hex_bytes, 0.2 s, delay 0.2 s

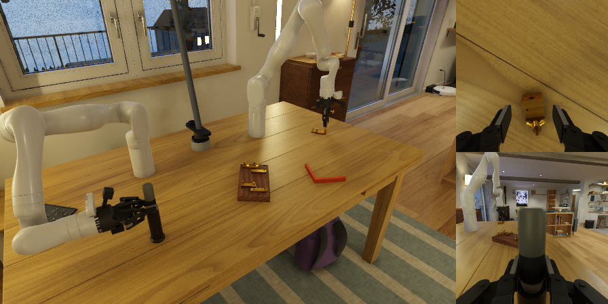R -259 550 682, 91 0 42, 42 -1 -91, 31. L 521 614 1452, 9 100 -4, -42 0 -91, 57. Camera 687, -1 48 88, 100 3 0

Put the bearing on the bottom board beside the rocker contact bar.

800800800800800800C1B8038057FD8047BD7B2563
